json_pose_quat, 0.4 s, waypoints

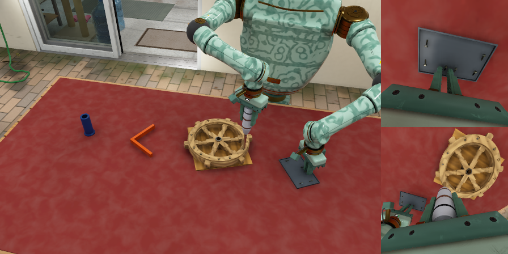R 522 -26 200, 1 0 -100, -34 -94 -1, 37. L 508 233 16, -7 8 -99, -80 -60 1, 13. Base. Camera 1419 131 985, -67 -29 -68, -39 92 -1
{"right": {"position": [0.522, -0.026, 0.200], "rotation": [0.002, -0.985, 0.174, -0.006], "gripper": 0.037}, "left": {"position": [0.508, 0.233, 0.016], "rotation": [0.022, -0.893, 0.447, 0.050], "gripper": 0.013}, "base": [0.000, 0.000, 0.000]}

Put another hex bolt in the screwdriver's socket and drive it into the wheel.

{"right": {"position": [0.524, -0.023, 0.201], "rotation": [0.001, -0.985, 0.175, -0.003], "gripper": 0.027}, "left": {"position": [0.507, 0.233, 0.014], "gripper": 0.000}}
